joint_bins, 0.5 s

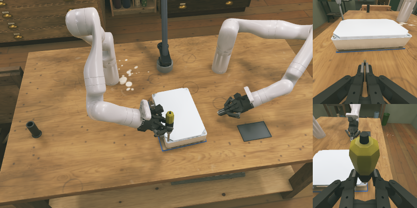R joints -4 43 -5 90 -57 69 -53, 554 -86 208, -7 82 -57, 100 9 0, 32. L joints -61 77 -56 113 -1 37 114, 424 229 61, 0 -89 -47, -100 -1 2, 2. Camera 1148 -214 1131, -61 8 -79, 14 99 0

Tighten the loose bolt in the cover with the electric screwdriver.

128 128 128 128 128 128 128 0 127 133 127 127 129 129 132 0
